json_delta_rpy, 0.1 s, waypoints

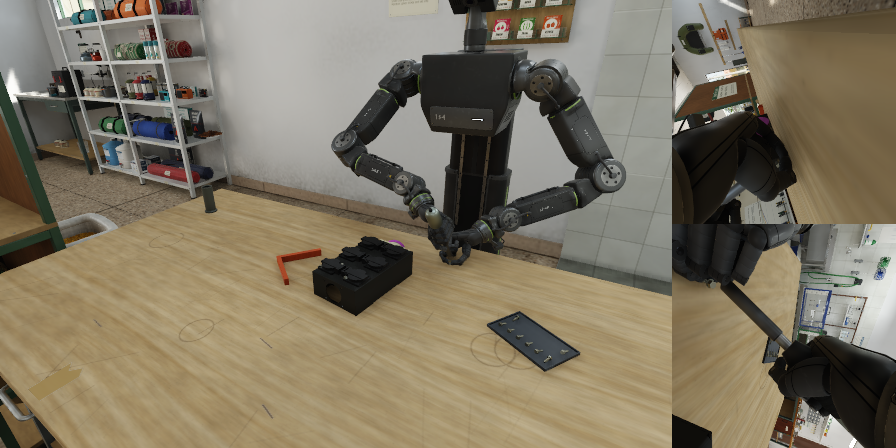R 510 105 97, 76 22 -62, -25 97 4, 0, tips 31 55 85, 16 28 62, 5 26 63, -7 23 60, -18 23 59. L 408 103 4, 85 2 -53, -2 100 0, 0, tips 15 -34 90, 16 -45 91, 6 -38 53, -9 -36 47, -18 -35 43. Base. Camera 1338 426 577, -72 -55 -42, -59 81 -5

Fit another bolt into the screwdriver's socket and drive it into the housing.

{"right": {"position": {"x": -10.4, "y": 1.3, "z": 10.3}, "rotation": {"roll": -1.3, "pitch": -8.2, "yaw": -0.4}, "thumb": {"thumb_x": -2.7, "thumb_y": 2.9, "thumb_z": -2.0}, "index": {"index_x": 1.3, "index_y": 9.0, "index_z": -17.0}, "middle": {"middle_x": 0.1, "middle_y": 12.1, "middle_z": -16.9}, "ring": {"ring_x": -1.5, "ring_y": 13.8, "ring_z": -17.8}, "little": {"little_x": -0.9, "little_y": 10.0, "little_z": -20.1}}, "left": {"position": {"x": 0.0, "y": 0.6, "z": 0.5}, "thumb": {"thumb_x": 0.9, "thumb_y": -4.3, "thumb_z": -2.5}, "index": {"index_x": 1.0, "index_y": 4.8, "index_z": -2.7}, "middle": {"middle_x": 0.0, "middle_y": -0.3, "middle_z": 0.6}, "ring": {"ring_x": -0.2, "ring_y": -0.1, "ring_z": -0.2}, "little": {"little_x": 0.4, "little_y": 0.0, "little_z": 0.6}}, "base": {"forward": 0.2, "left": 0.4, "turn_left": 0.0}}
